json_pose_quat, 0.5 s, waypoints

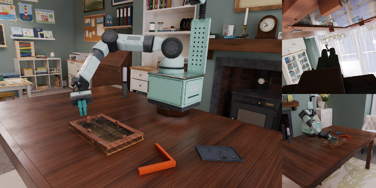R 536 -103 98, 41 83 -37, -87 48 11, 6. Camera 949 649 395, -70 -67 -25, -70 71 3
{"arm": {"position": [0.536, -0.103, 0.098], "rotation": [0.458, -0.396, 0.728, 0.322], "gripper": 0.006}}

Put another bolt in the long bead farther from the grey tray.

{"arm": {"position": [0.550, -0.154, 0.062], "rotation": [0.474, -0.376, 0.728, 0.321], "gripper": 0.000}}
